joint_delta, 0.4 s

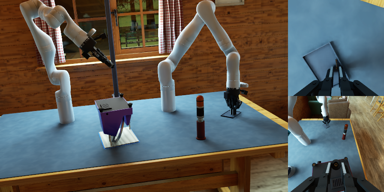R joints -27 18 -57 91 -25 61 72, 431 -20 403, 0 67 -74, 100 0 0, 23. L joints -55 38 3 114 -5 28 137, 287 672 31, 1 0 -100, 97 26 1, 11. Camera 1786 22 599, -96 8 -27, 11 99 -8

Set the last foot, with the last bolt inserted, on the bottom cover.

R500500500500500500500477 L499507498500508500508501
